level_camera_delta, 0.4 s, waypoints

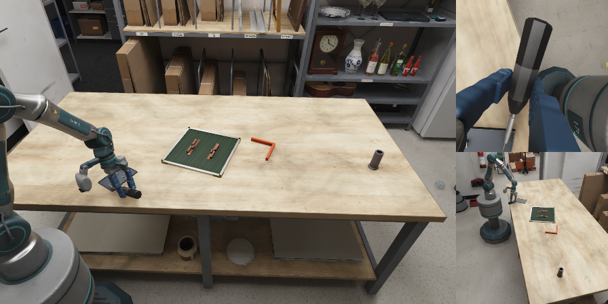R -416 871 789, 26 92 -29, -62 -7 -78, 33. Base. Camera 926, 1 63 77, 100 -1 0

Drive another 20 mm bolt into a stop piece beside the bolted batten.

R495500505499499500468 B500500500
